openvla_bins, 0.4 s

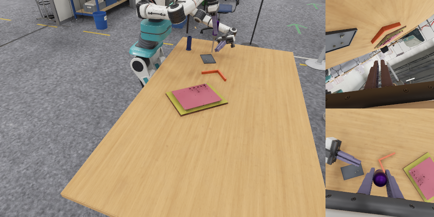R 347 -501 1356, 25 79 56, -34 61 -72, 32. L 403 -436 1548, -59 66 -47, 69 10 -72, 7. Base. Camera 783, 0 -76 -64

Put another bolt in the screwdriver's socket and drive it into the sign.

106 148 114 128 128 128 0 122 130 133 121 180 101 17 128 128 128
